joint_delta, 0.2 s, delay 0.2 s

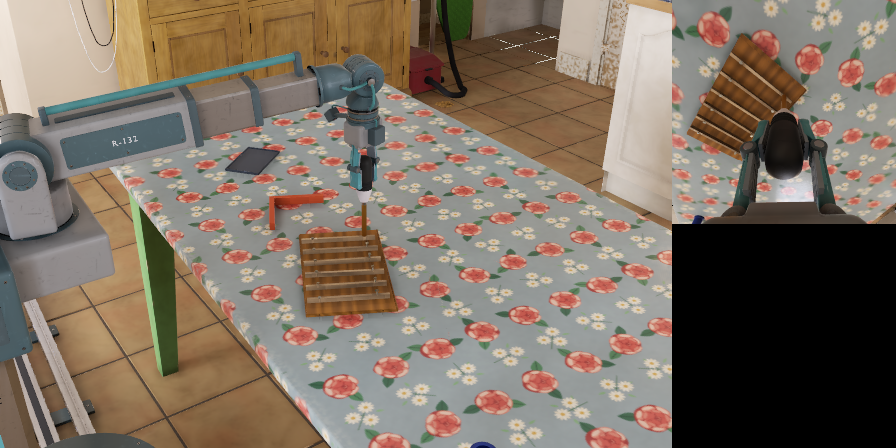R joints 10 95 100 100 0 -94 64, 698 -117 162, 1 0 -100, 96 27 1, 36. Torso joints 605. Base. Camera -124 -1386 914, 44 75 -50, 86 -52 -2

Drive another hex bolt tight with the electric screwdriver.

R501492500500502504500484
